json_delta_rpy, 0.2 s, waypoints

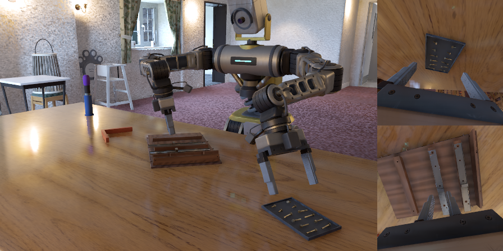R 493 -66 848, -13 12 -98, 67 74 0, 29. L 631 417 831, 23 45 -87, -89 45 0, 110. Base. Camera 1312 636 1151, -77 -59 -26, -61 79 0

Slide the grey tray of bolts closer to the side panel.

{"right": {"position": {"x": 0.4, "y": 0.2, "z": -0.4}, "rotation": {"roll": 0.1, "pitch": 0.1, "yaw": -0.5}}, "left": {"position": {"x": 4.9, "y": 10.0, "z": -15.0}, "rotation": {"roll": -0.1, "pitch": 0.3, "yaw": -0.3}}, "base": {"forward": -0.5, "left": 0.1, "turn_left": 0.0}}
